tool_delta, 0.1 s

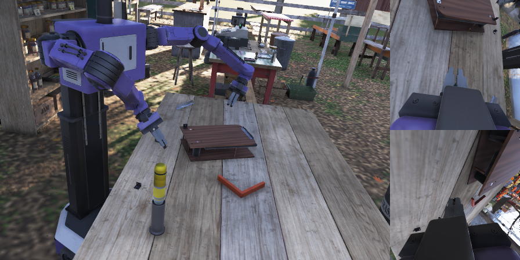R -72 605 1072, 62 76 -21, 74 -49 46, 4. L 254 574 1513, -38 72 -58, -92 -36 16, 9. Base. Camera 685, 4 45 89, 100 -10 0

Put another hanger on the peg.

R495514503503505522501 L448523494507502512501
